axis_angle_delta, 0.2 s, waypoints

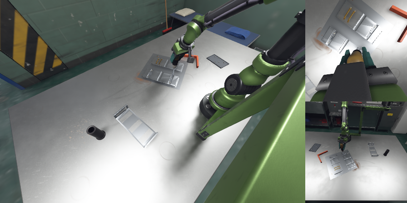R 341 -1 150, 39 -14 -91, -29 -96 2, 37. Camera 31 455 531, 39 -35 -85, -66 -75 0

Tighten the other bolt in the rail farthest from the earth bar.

position: -0.1 0.0 -0.4; rotation: 0.68 -0.73 -0.12 0.3; gripper: 2.8
